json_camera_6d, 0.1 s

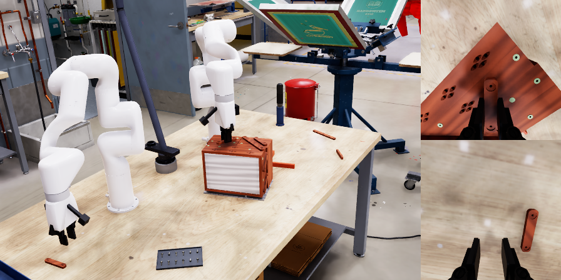R -480 320 1481, 7 92 39, -44 37 -82, 30. L 63 -18 1756, 6 92 39, -43 -33 84, 16. Camera 907, -7 -92 -39
{"right": {"position": [-0.480, 0.320, 1.481], "rotation": [0.897, 0.115, -0.426, -0.437, 0.375, -0.818], "gripper": 0.030}, "left": {"position": [0.063, -0.018, 1.756], "rotation": [-0.899, 0.220, -0.380, -0.435, -0.327, 0.839], "gripper": 0.016}}

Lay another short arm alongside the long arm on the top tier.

{"right": {"position": [-0.497, 0.341, 1.453], "rotation": [0.889, 0.121, -0.441, -0.452, 0.373, -0.810], "gripper": 0.030}, "left": {"position": [0.065, -0.009, 1.758], "rotation": [-0.899, 0.220, -0.380, -0.435, -0.328, 0.839], "gripper": 0.014}}
